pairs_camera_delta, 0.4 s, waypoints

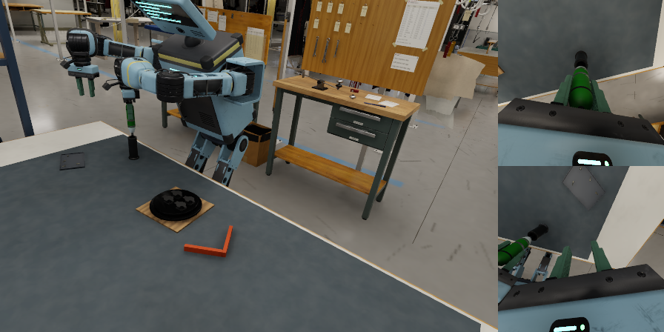R -706 -317 1356, -9 88 47, -99 -14 7, 38. L -525 -225 1375, -9 88 47, -38 -46 80, 33. Base. Camera 1466, 10 -88 -47

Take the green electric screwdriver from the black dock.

R: position x=+0 y=+0 z=+0 | L: position x=+6 y=-66 z=-35 grip=-33 | base forward=+0 left=+0 turn_left=+0.0
